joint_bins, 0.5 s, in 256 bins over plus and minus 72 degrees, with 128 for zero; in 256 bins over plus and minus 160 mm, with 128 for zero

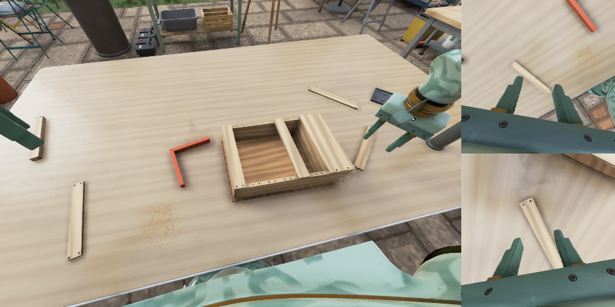R joints 115 95 -103 117 -127 106 -133, 393 -482 81, 0 -3 -100, 85 52 -1, 51. L joints 112 61 -71 118 -130 142 -44, 445 280 243, 0 -1 -100, -75 -66 1, 48. Torso joints 196. Base. Head -12 57. Camera 201 -15 454, 53 -11 -84, -21 -98 0

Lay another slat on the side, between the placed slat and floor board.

122 129 124 128 132 115 116 117 129 137 126 123 122 132 139 112 128 128 128 128 128 128
